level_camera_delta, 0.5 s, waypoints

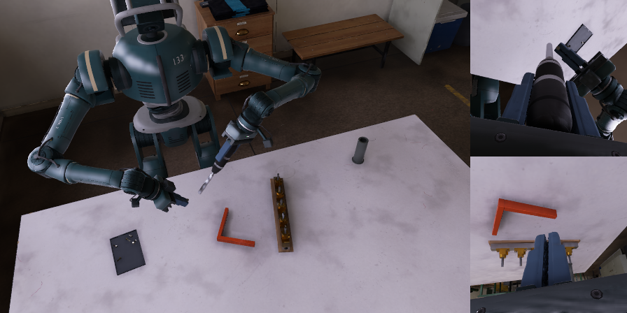R -223 976 735, 58 79 22, -40 4 92, 3. L -79 828 797, -58 79 -21, -51 -55 -66, 33. Base. Camera 1123, -4 72 69, 100 5 0

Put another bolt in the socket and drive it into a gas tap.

R511502508500500497497 L486502500498500504467 B500500500
